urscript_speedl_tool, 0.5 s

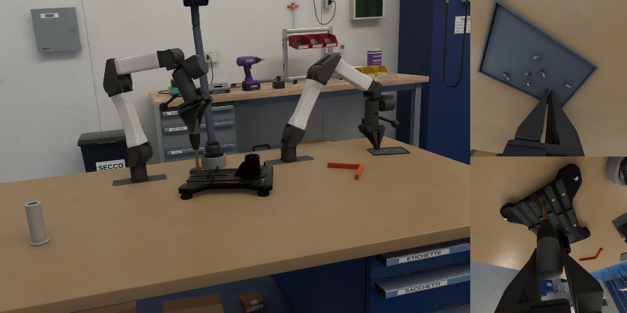R -160 285 1479, 37 92 -15, 38 0 93, 37. L 570 476 1786, 0 100 1, -94 0 -33, 6. Camera 1251, -2 26 97, 100 6 0

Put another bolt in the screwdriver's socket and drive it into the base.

speedl(in_tool([-0.002, 0.000, -0.004, 0.01, 0.00, 0.02]), a=5) # right
rq_move(162) # right
speedl(in_tool([0.000, -0.004, 0.000, 0.01, 0.01, 0.00]), a=5) # left
rq_move(185) # left
